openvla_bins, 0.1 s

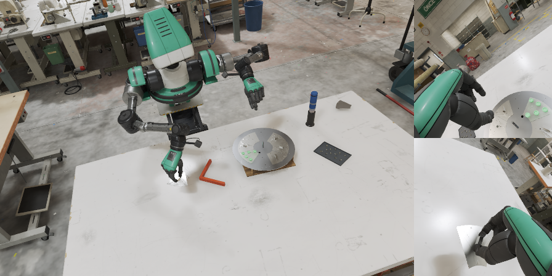R -130 176 1262, 14 74 65, -55 60 -57, 5, tips 15 32 124, 16 60 125, 7 45 63, -10 43 56, -22 42 51. L 221 -147 1339, 22 93 28, -19 -24 95, 18, tips 15 -24 125, 15 -70 126, 6 -43 74, -10 -40 66, -21 -39 59. Base. Camera 1064, -13 -74 -66

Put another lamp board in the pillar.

128 128 128 128 128 128 0 128 128 128 128 128 128 128 128 128 128 128 128 128 128 128 128 128 128 128 128 128 49 128 128 128 128 128 128 128 128 128 128 128 128 128 128 128 128 129 128
